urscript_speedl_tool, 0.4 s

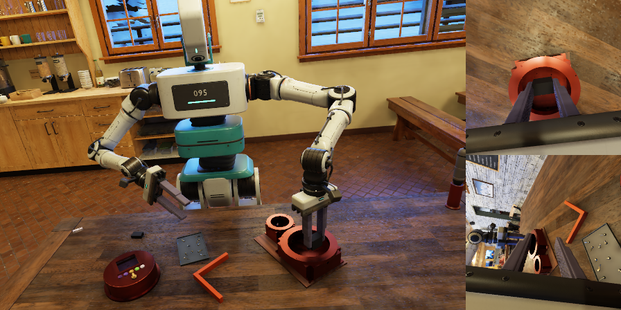R -212 537 840, 73 37 -57, -35 92 15, 50. L 181 617 742, 0 100 0, -86 0 -50, 40. Base. Camera 718, -4 40 92, 100 10 0

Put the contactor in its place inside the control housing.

speedl(in_tool([0.000, 0.000, 0.000, 0.00, 0.00, 0.00]), a=5) # right
rq_move(156) # right
speedl(in_tool([-0.002, -0.003, 0.082, 0.00, 0.00, 0.00]), a=5) # left
rq_move(253) # left
set_base([0.000, 0.000, 0.000])
